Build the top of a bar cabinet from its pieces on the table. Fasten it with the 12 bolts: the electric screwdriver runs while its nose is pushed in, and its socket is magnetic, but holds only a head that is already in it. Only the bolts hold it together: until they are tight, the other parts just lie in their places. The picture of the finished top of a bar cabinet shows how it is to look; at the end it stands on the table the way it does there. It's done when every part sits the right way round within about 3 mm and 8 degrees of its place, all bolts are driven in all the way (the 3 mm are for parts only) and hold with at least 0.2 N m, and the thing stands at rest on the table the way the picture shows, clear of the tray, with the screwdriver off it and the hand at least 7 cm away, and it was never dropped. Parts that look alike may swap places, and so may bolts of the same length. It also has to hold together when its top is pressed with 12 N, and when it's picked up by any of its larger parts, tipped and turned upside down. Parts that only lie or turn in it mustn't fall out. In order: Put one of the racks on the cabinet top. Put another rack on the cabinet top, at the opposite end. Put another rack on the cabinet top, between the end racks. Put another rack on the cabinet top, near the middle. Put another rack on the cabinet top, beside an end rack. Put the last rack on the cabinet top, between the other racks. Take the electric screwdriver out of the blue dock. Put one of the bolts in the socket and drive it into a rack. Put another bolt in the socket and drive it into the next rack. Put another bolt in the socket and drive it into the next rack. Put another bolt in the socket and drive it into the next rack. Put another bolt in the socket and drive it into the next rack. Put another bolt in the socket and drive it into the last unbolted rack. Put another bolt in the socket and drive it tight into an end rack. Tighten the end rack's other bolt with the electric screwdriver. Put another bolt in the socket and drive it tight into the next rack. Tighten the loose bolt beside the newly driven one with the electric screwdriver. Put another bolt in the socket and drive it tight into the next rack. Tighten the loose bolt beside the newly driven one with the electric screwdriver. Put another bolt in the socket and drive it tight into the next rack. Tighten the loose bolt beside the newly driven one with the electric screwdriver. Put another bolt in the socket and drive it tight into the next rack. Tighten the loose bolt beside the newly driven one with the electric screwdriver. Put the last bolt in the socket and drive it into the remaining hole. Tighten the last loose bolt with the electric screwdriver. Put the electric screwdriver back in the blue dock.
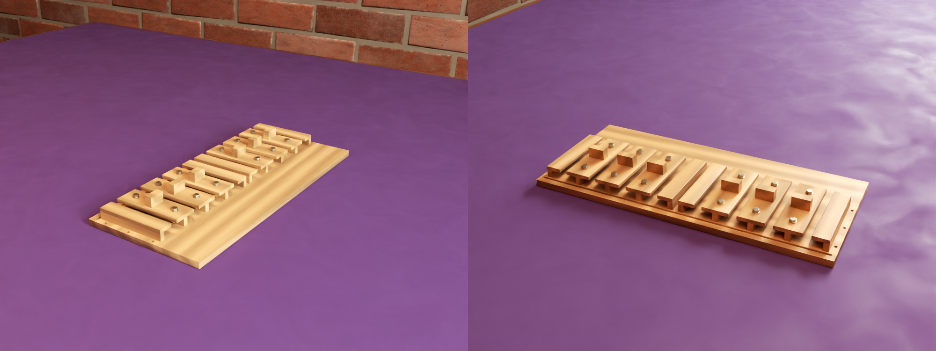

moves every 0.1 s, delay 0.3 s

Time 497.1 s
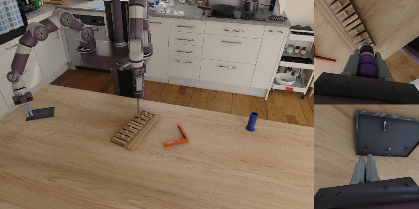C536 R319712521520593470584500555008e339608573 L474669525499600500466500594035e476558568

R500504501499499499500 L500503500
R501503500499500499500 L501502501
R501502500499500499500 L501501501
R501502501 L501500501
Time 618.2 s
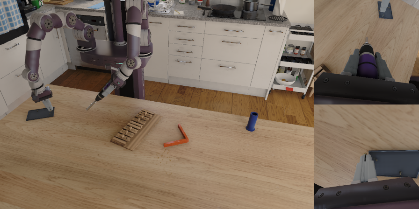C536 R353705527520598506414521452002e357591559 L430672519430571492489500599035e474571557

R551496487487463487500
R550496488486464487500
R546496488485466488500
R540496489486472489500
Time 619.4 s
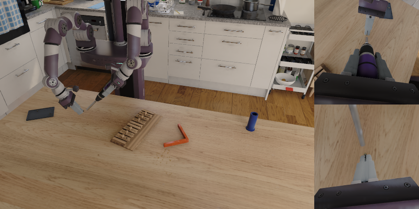C536 R395702515548587505511500401002e374596553 L430672519430571492489500599035e474571557

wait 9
R502499501
R504498501
R505498501
R505498501
R505499501
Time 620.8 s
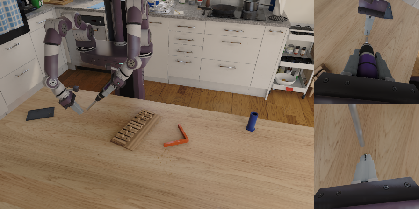C536 R396702515548587505511500401002e374596553 L430672519430571492489500599035e474571557

R506499501
hold
R502497501
R501496502
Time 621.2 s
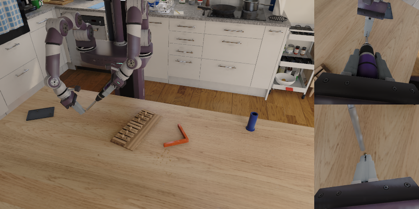C536 R398702515548587505511500401002e376596553 L430672519430571492489500599035e474571557

hold
R501498501
R501498501
R501498501
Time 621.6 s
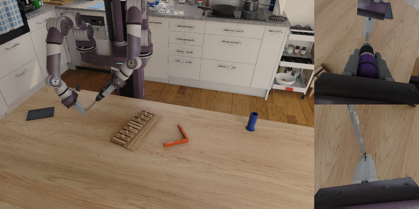C536 R399701516548587505511500401002e376595554 L430672519430571492489500599035e474571557

R501498502
R502498501
R500498501
hold
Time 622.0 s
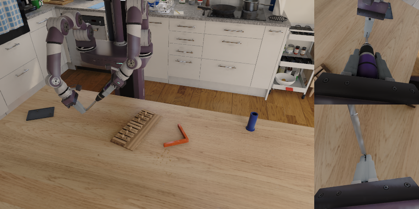C536 R399701516548587505511500401002e376594554 L430672519429571493489500599035e474571557

R499499501
hold
hold
hold
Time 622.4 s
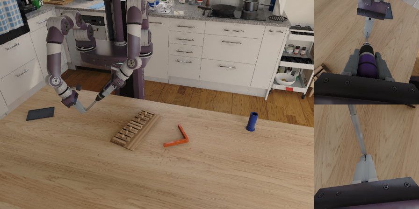C536 R399700516548587505511500401002e376594554 L430672519429570492489500599035e474571557

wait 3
R501499502
R502499503
R503500503
R503501503
R501500503
R499499503
R498497502
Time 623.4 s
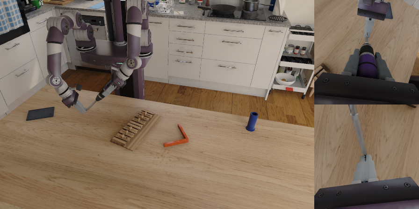C536 R400701516548588505511500401002e377594554 L430672519430571492489500599035e474571557

R498497500
R499497498
R501499498
R502500499
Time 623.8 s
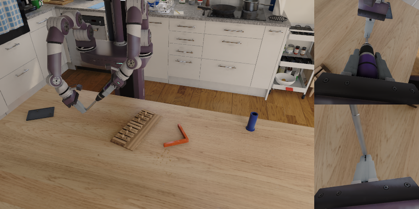C536 R399701517548587505511500401002e376594554 L430672519429570493490500599035e474571557

R502501500
R502500502
R501499504
R500498504
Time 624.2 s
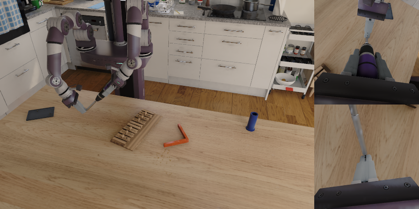C536 R400701516548587505511500401002e377595554 L430672519430571492489500599035e474571557

R499498503
R499497501
R499497500
R501498500 L500499500495504500500
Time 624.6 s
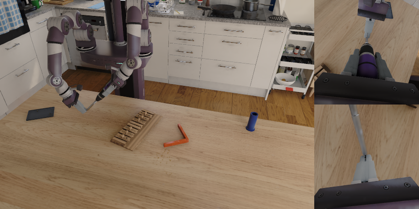C536 R400701516548588505511500401002e377594554 L430672519430571493489500599035e474571557

R502499501500500500500 L500499500490510499500
L500499501486513498500
L499499501485514498500
L499499501486514499500
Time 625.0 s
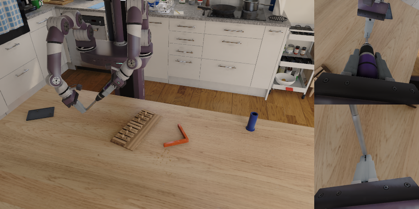C536 R400701516548588505511500401002e377594554 L430672519429570493494504600035e474571557

L499499501486514499500
L499499501486514499500
L499499501486514499500
L499499501486514499500
